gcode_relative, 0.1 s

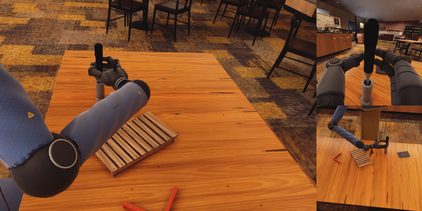R 599 3 185, -12 99 0, 99 12 0, 23, tips 0 -23 175, 15 23 177, -15 22 177. Base. Camera 274 -962 708, 46 67 -58, 86 -50 10

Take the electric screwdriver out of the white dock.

G91 G1 X0.0 Y0.0 Z0.0 A0.0 B0.0 C0.0 S8.1
